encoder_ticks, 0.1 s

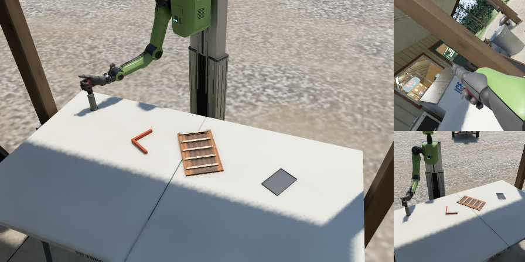R joints 11 7 74 5 96, 663 -193 184, 81 58 0, 58 -81 1, 0, tips 65 96 80, 22 55 84, 5 53 83, -12 56 89. Torso joints 763. Base. Camera 1314 1361 1197, -53 -55 -65, -71 70 -1
2174,2124,2893,2102,3143,0,65,96,80,22,55,84,5,53,83,-12,56,89,763,0,0,2048

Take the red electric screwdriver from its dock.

2171,2127,2895,2101,3146,0,64,96,80,22,53,80,5,51,80,-12,53,85,763,0,0,2048
